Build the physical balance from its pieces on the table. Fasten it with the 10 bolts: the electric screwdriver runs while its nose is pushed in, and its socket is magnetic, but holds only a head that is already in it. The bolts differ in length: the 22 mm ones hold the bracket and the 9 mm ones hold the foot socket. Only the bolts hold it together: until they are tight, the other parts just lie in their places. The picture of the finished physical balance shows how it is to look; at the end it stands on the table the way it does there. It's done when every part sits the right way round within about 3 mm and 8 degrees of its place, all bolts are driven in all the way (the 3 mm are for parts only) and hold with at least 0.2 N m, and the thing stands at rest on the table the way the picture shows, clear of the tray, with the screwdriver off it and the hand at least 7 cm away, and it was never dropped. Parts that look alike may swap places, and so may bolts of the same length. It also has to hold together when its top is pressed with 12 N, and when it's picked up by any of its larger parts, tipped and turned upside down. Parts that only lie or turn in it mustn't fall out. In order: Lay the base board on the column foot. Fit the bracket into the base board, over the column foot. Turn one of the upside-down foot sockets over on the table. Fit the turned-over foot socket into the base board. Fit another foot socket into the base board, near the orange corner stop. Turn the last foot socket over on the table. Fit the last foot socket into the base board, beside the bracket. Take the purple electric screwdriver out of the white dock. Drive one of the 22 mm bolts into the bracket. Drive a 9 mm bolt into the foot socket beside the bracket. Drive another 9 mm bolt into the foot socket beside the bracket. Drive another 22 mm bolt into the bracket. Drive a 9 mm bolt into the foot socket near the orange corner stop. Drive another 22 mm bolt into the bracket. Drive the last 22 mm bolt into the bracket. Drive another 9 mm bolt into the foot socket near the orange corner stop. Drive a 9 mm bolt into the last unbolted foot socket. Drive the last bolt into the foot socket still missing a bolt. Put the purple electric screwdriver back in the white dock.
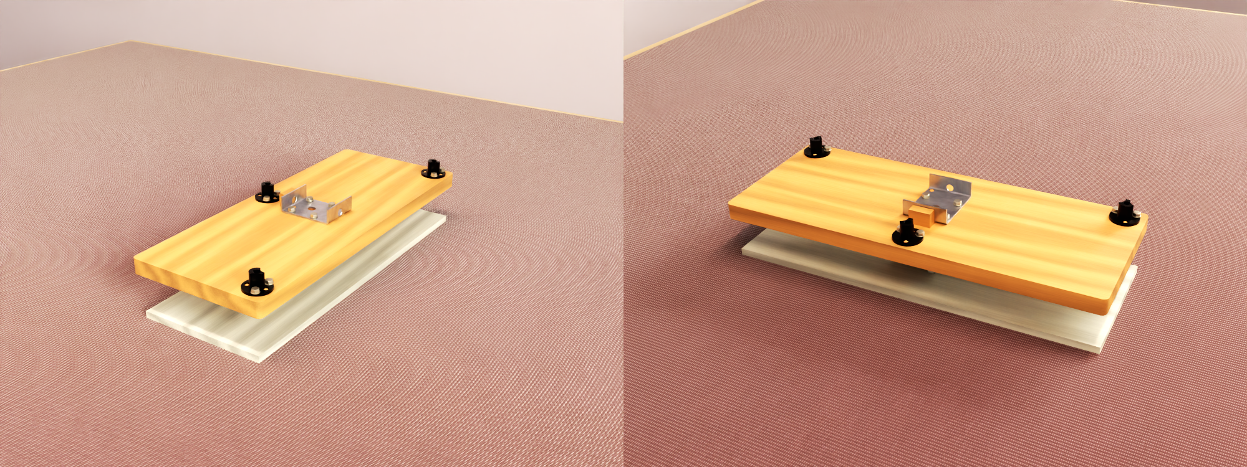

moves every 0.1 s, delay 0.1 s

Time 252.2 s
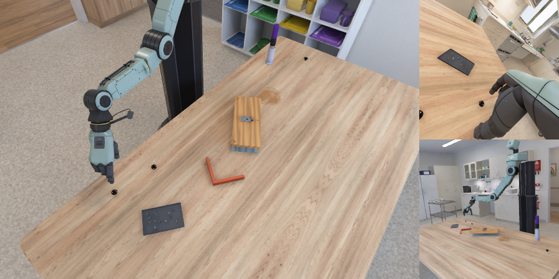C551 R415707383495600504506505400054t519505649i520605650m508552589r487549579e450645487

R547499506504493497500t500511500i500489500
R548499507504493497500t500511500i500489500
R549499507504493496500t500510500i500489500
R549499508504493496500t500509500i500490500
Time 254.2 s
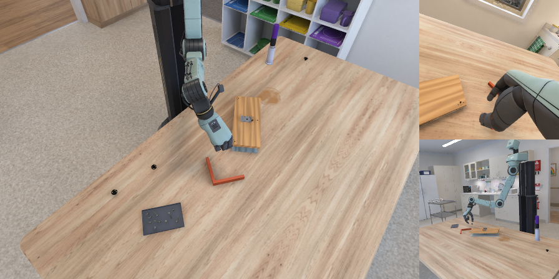C551 R517705417507595532557522421020t519528649i520583650m508552589r487549580e484661505

R542498523503494497500
R542498524503493497500
R541498525504493497500
R541498525504494496500
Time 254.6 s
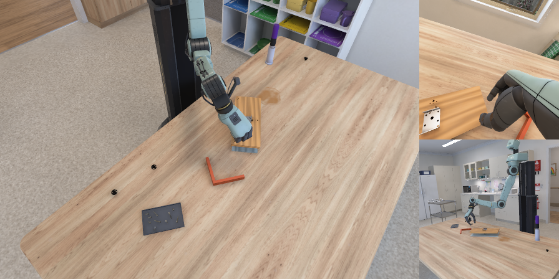C551 R535705428507593537566523428020t519528649i520583650m508552589r487549580e489662508

R541498525503494496500
R540499528503494497500
R539499530504494497500
R537499531504494496500
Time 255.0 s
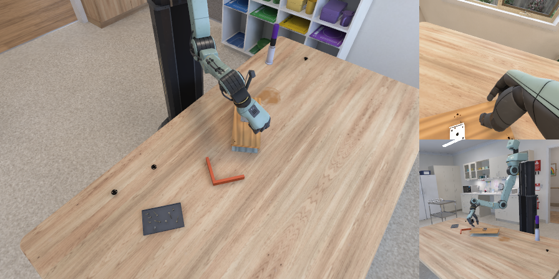C551 R553704441507590542573524436020t519528649i520583650m508552589r487549580e494663512

R537499531504494496500
R537499530504494497500
R536499530503493497500
R536499533503493496500
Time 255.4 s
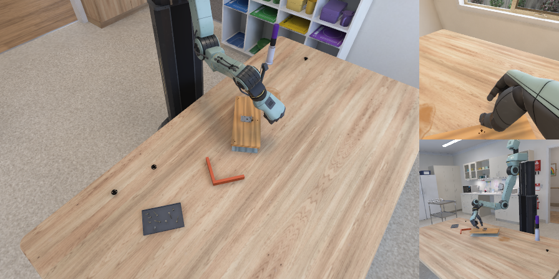C551 R569703455507588548580524445020t519528649i520583650m508552589r487549580e498664515

R535500534503494496500
R535501534504494497500
R534500534504494497500
R533499533503494497500
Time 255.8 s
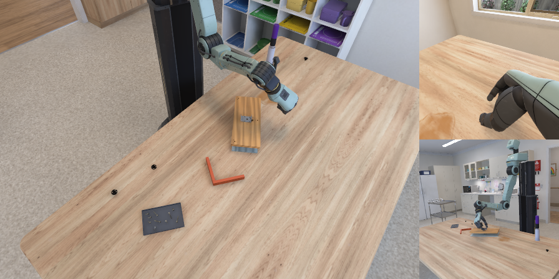C551 R584703470505585553586523455020t519528649i520583650m508552589r487549580e502664519

R533499534503494496500
R532499535504494496500
R531500536504494497500
R531500536504494497500
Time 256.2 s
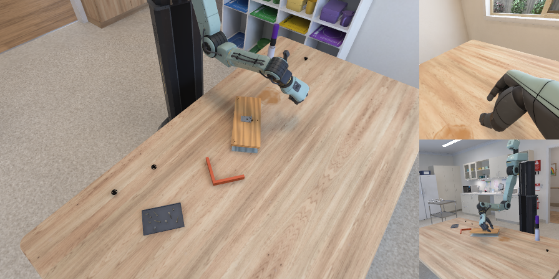C551 R598703487503582558591521465020t519528649i520583650m508552589r487549580e507663521

R530500536503494496500
R529499537503494496500
R528498538504493497500
R528497538504493497500
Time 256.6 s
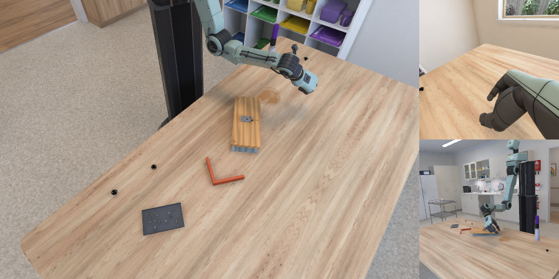C551 R611702503500579562595519475020t519528649i520583650m508552589r487549580e512662523

R528497539504494496500
R528499539503494496500
R527499540503494496500
R526499541504494496500
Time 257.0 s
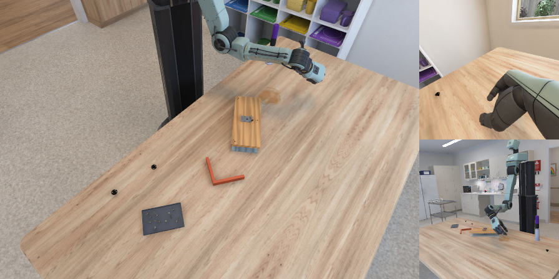C551 R623702521497575566598515486020t519528649i520583650m508552589r487549580e519660526

R525499542504494497500
R525499542503493497500
R525498541503493496500
R524499543504494496500
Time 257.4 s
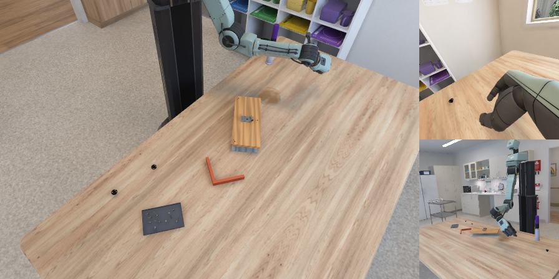C551 R634701540493572569599511498020t519528649i520583650m508552589r487549580e527657529

R523499544504494496500
R522499543504493496500
R520499543504493496500
R519498543503494496500
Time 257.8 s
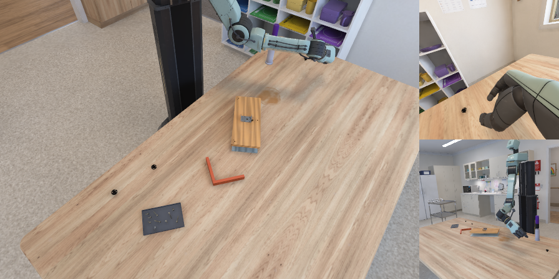C551 R643701560489568573599506509020t519528649i520583650m508552589r487549580e537652533

R517498541503494497500
R515498539503494497500
R513498536503494497500
R512498533503495497500
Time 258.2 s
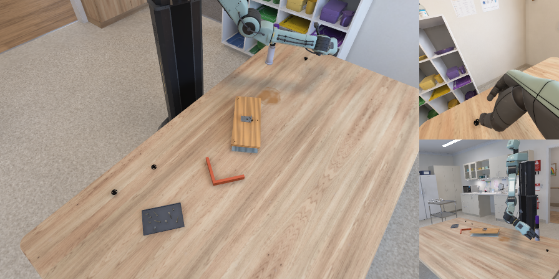C551 R649700578484565575598501520020t519528649i520583650m508552589r487549580e547645538

R509498523502497497500
R504499510501499499500
hold
hold
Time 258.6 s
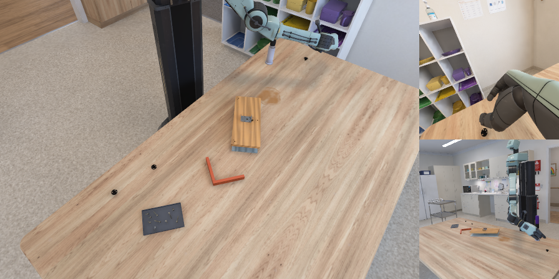C551 R652699585483563575597499522020t519528649i520583650m508552589r487549580e551642540

R500500499500500499500
R500500500
hold
hold
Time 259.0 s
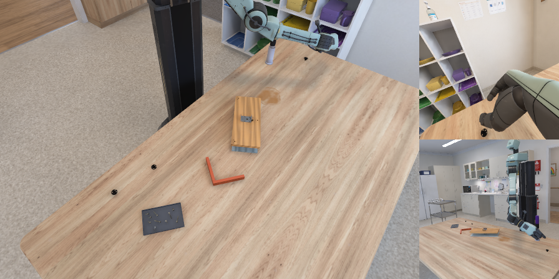C551 R652699585484564575597499523020t519528649i520583650m508552589r487549580e551642540

R500503500e501503500
R500510500e501510500
R500517500e500518500
R500523500e500524500
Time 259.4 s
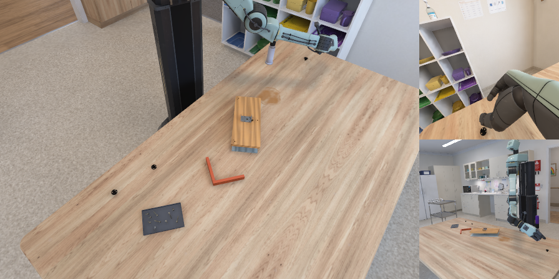C551 R652704585483564575597499523020t519528649i520583650m508552589r487549580e551646540

R500527499e500529500
R500530500e500532500
R500531500e500536500
R500530500e500539500
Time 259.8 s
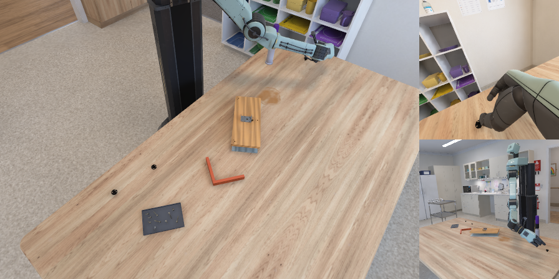C551 R651717585485564575598498521020t519528649i520583650m508552589r487549580e551656540

R501528500e500540499
R502523500e501538499
R502516500e501533499
R502509499e501525499
